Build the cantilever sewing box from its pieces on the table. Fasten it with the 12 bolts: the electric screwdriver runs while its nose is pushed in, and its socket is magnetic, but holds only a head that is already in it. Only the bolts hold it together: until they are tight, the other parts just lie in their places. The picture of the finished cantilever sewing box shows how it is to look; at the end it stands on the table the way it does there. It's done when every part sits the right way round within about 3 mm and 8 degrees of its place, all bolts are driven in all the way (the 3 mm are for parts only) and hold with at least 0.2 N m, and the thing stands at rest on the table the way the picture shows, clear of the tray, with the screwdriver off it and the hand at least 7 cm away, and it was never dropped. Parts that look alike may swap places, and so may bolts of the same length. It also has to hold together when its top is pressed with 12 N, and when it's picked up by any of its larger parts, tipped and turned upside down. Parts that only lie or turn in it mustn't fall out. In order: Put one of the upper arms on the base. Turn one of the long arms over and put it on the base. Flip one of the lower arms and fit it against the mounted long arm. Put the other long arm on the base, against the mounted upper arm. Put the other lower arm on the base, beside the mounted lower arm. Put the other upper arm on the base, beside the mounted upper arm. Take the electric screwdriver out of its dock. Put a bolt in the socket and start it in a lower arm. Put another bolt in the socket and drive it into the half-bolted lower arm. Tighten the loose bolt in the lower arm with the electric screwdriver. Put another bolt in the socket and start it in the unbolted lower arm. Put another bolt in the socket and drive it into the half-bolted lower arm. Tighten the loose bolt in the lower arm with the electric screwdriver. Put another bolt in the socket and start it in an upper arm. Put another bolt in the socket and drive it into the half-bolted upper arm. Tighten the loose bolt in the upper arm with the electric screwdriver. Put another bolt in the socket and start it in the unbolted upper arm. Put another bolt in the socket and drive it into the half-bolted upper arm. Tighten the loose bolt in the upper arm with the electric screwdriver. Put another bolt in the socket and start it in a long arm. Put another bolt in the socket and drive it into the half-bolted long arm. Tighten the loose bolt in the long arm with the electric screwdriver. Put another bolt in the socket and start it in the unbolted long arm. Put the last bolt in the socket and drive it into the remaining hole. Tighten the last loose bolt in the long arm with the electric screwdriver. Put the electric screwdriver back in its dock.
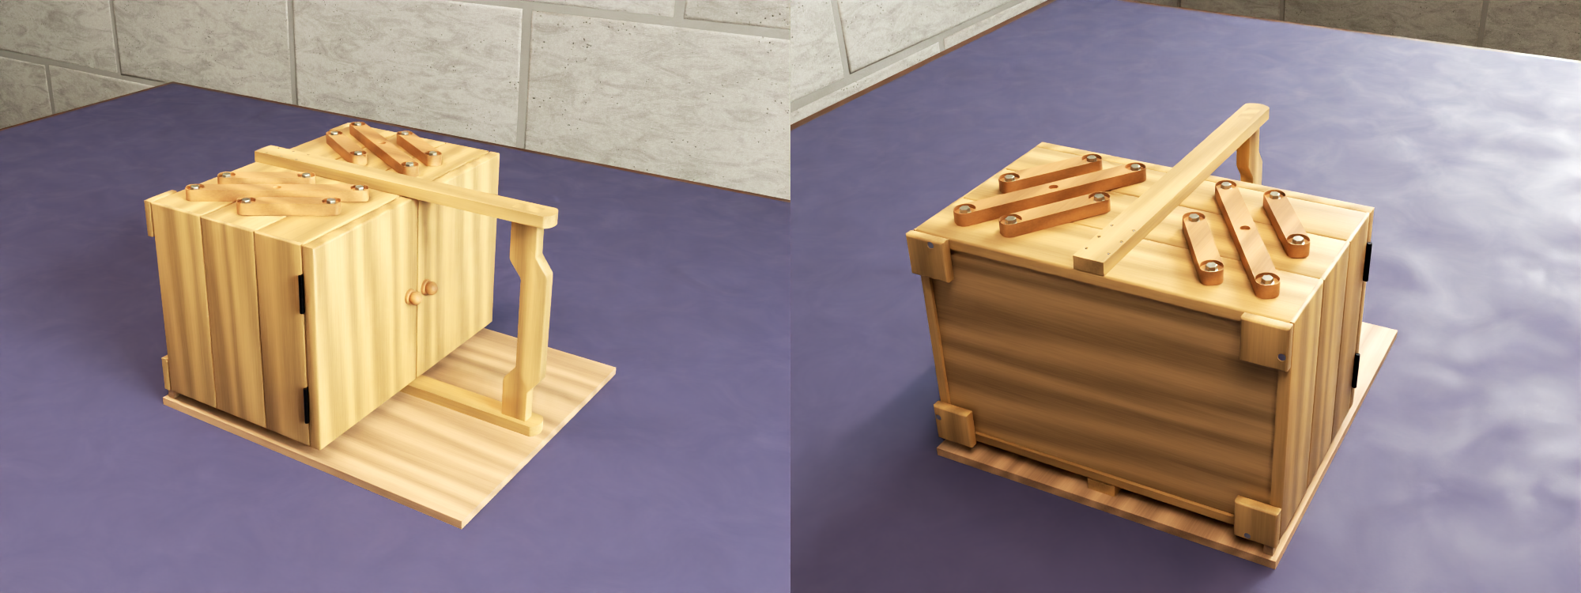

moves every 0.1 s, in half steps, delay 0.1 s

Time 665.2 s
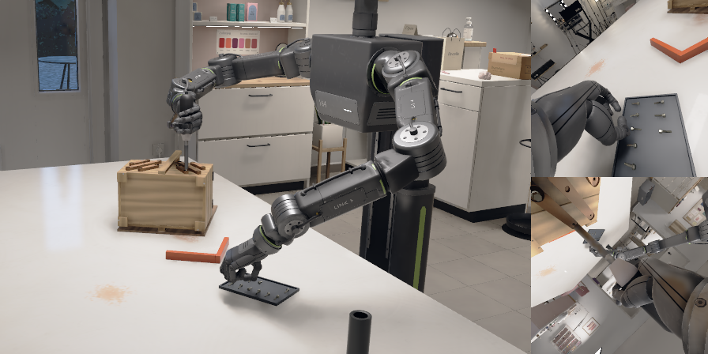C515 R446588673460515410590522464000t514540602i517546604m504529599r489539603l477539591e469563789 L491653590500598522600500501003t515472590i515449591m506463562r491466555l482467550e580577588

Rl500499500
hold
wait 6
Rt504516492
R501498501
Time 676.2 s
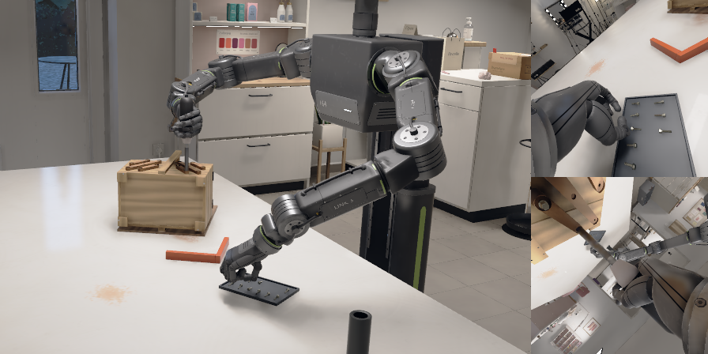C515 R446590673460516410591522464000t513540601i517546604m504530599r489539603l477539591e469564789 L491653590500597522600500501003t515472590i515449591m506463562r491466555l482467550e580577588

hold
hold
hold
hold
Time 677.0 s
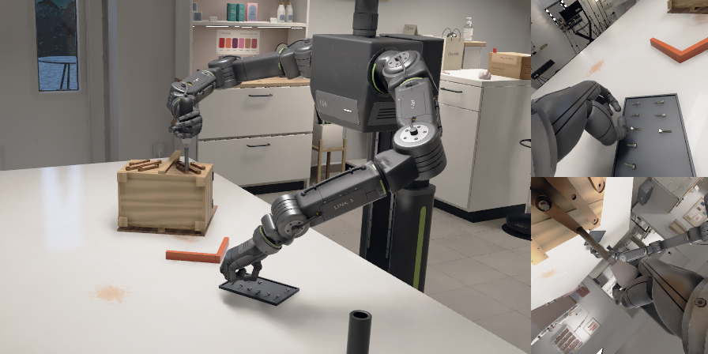C515 R446591673460516410591521463000t514540601i517546604m505530599r489539603l477539591e469565789 L491653590500598522600500501003t515472590i515449591m506463562r491466555l482467550e580577589

R500502503
R500498503
R500496503
R501494501
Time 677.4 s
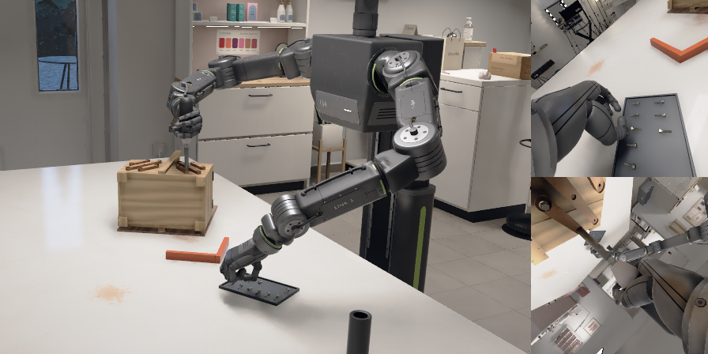C515 R446590673460516410591521463000t514540601i517546604m505530599r489539603l477539591e469564789 L491653590500597522600500501003t515472590i515449591m506463562r491466555l482467550e580577588

hold
Rt504516493
hold
hold
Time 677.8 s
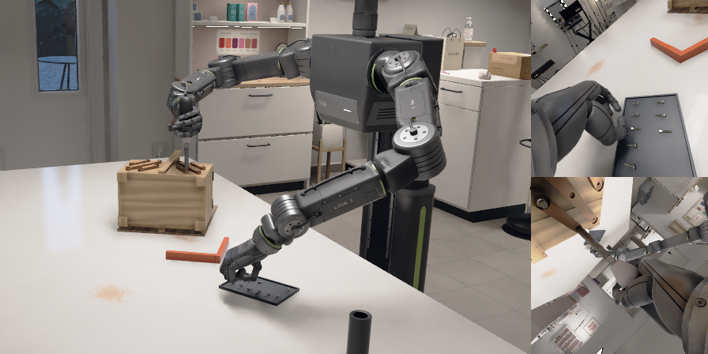C515 R446590673460516410591521463000t514540602i517546604m505530599r489539603l477539591e469564789 L491653590500598522600500501003t515472590i515449591m506463562r491466555l482467550e580577588

hold
Rt504517492
hold
R500496503
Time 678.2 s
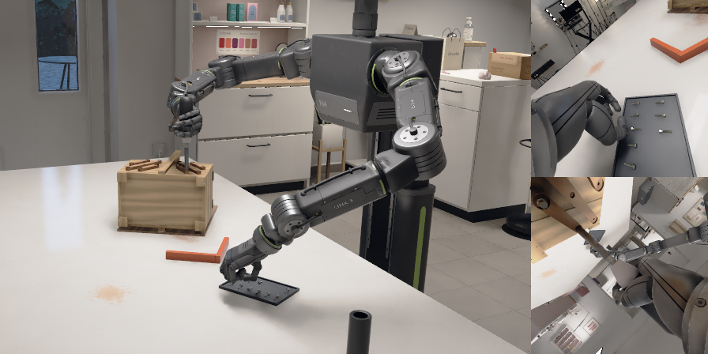C515 R446590673460515410591521463000t514540602i517546604m505530599r489539603l477539591e469564789 L491653590500598522600500501003t515472590i515449591m506463562r491466555l482467550e580577588

R501494501
R501492501
R501490501t504516492
R501488501
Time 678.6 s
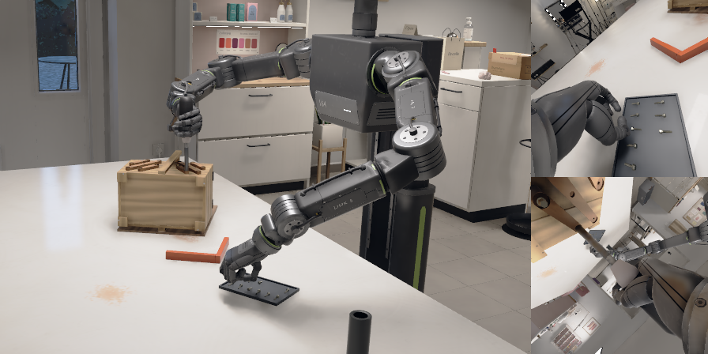C515 R446589673460515410591521463000t514540602i517546604m505530599r489539603l477539591e469564789 L491653590500597522600500501003t515472590i515449591m506463562r491466555l482467550e580577588

hold
hold
hold
hold
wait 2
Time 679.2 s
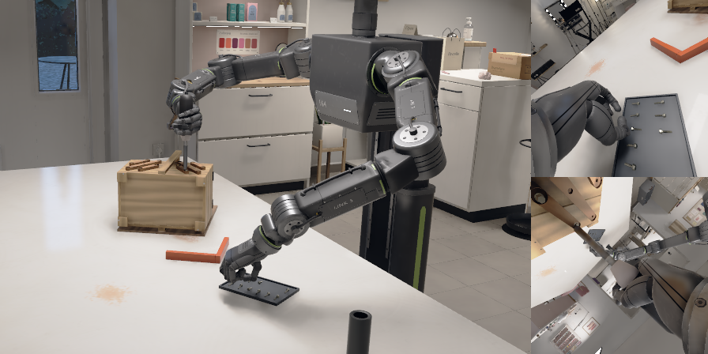C515 R446588673460515410590522463000t514540601i517546604m505530599r489539603l476540591e469564789 L491653590500598522600500501003t515472590i515449591m506463562r491466555l482467550e580577588

hold
Rl499499500
hold
R501496501
R501492501
R501486504
R500480508l500498499
R491480522
R483482538
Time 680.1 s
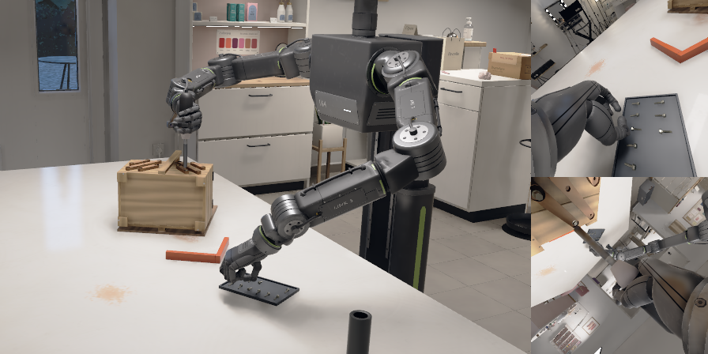C515 R445586674460515410590522463000t514540601i517546604m505530599r489539603l477539591e469563790 L491653590500597522600500501003t515472590i515449591m506463562r491466555l482467550e580577588

R475490552l499499500
R470498556
R472502549
R481504538503502500500
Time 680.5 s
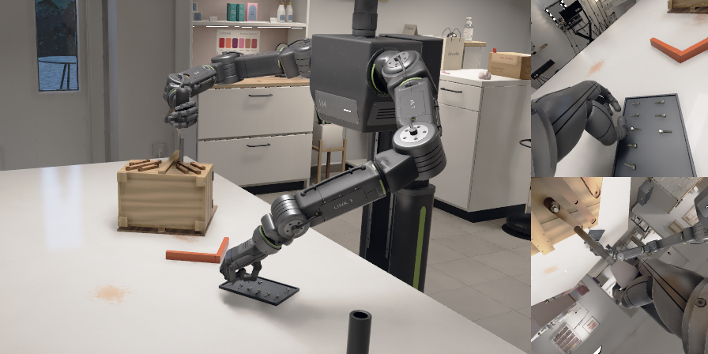C515 R441585682460515410590522463000t514540601i517546604m505530599r489539603l477540591e472562795 L491653590500597522600500501003t515472590i515449591m506463562r491466555l482467550e580577588

R490502521
hold
hold
hold
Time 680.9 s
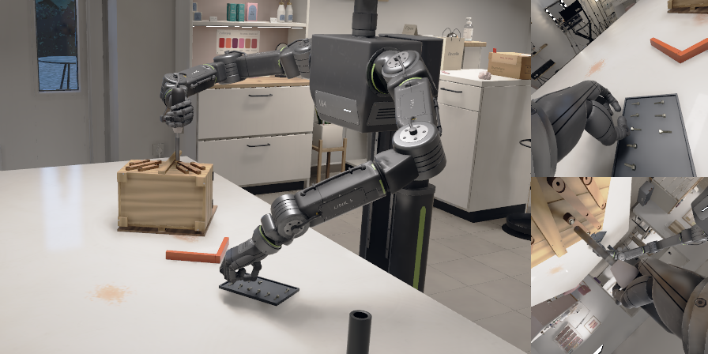C515 R439586685459516410590522463000t514540601i517546604m505530599r489539603l477540591e473561796 L491653590500598522600500501003t515472590i515449591m506463562r491466555l482467550e580577588

hold
hold
hold
hold
hold
hold
Rt503515493
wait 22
R504500504
R504504507
R504506507m500501500
R504506504
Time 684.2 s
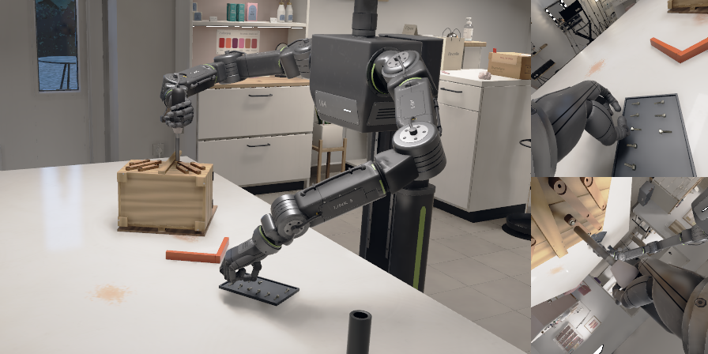C515 R439587686459516410590522463000t513540601i517546604m504530599r489539603l477540591e473562796 L491653590500598522600500501003t515472590i515449591m506463562r491466555l482467550e580577588

R503506503
R504506502
R504506502
R503506500
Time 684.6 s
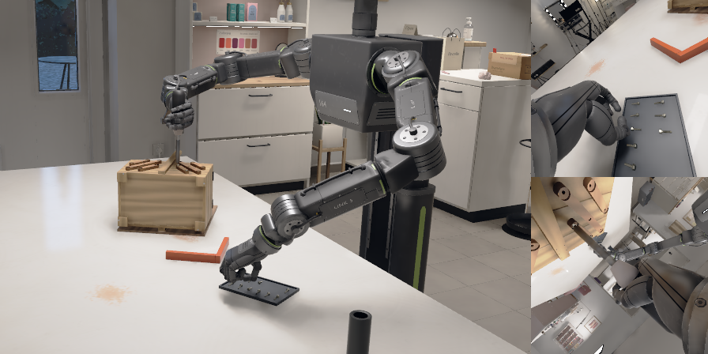C515 R439588686459516410590522463000t513540601i517546604m505530599r489539603l477540591e473562796 L491653590500598522600500501003t515472590i515449591m506463562r491466555l482467550e580577588

R501506501
R501506501
R503506503
R501508501
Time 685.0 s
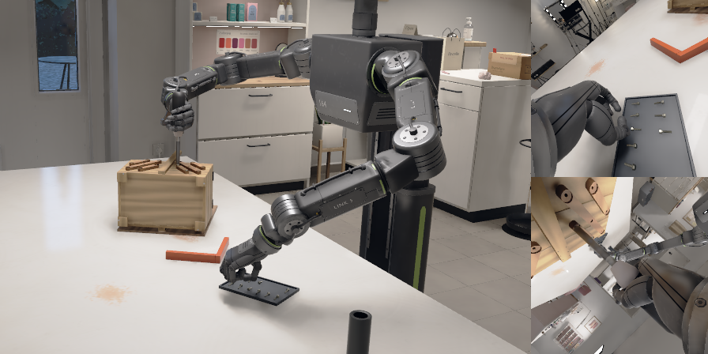C515 R439589686459516410590522463000t513540601i517546604m505530599r489539603l476540591e473562796 L491653590500598522600500501003t515472590i515449591m506463562r491466555l482467550e580577588

R501508501l500498499
hold
Rt504515493
R501504501l500499500
